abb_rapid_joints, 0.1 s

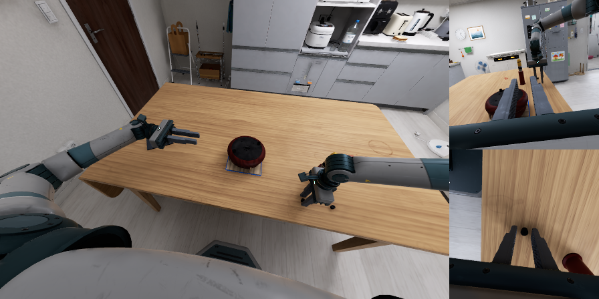R joints 87 54 -121 127 -113 66 -11, 434 -277 784, 0 0 -100, 100 0 0, 30. L joints 29 60 -43 97 -24 63 -97, 517 218 982, 0 -100 0, -100 0 0, 26. Torso joints 712. Base. Camera 129 16 1431, 61 13 -78, 20 -98 0
T_ROB_R: MoveAbsJ [86.8,53.6,-120.6,127.3,-113.2,65.7,-10.6], vmax, fine, tool0;
T_ROB_R: g_MoveTo 30.5;
T_ROB_L: MoveAbsJ [28.7,60.2,-43.0,97.4,-24.0,63.4,-97.3], vmax, fine, tool0;
T_ROB_L: g_MoveTo 26.1;
Set_torso [712.0];
Set_base [0.0,0.0,0.0];

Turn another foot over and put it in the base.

T_ROB_R: MoveAbsJ [86.3,53.4,-120.6,126.9,-113.7,65.4,-10.6], vmax, fine, tool0;
